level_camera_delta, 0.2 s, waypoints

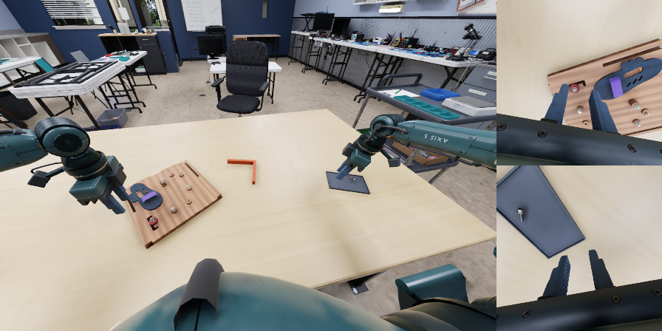R 339 424 434, -21 97 10, -48 -1 -88, 30. L -341 373 265, 0 100 1, -20 0 98, 32. Base. Head -12 42. Camera 505, 0 67 75, 100 0 0

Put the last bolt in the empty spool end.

R552503514497526495500 L500500500 B500500500
